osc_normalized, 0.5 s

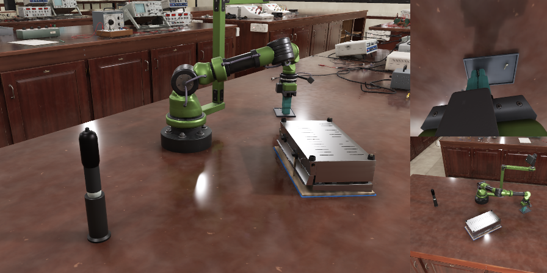R 115 490 19, 0 0 -100, -64 77 0, 6. Camera 789 -906 479, -58 74 -35, 79 62 0

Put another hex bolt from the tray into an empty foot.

[0.000, -0.001, -0.020, 0.000, 0.000, 0.000, 0.57]
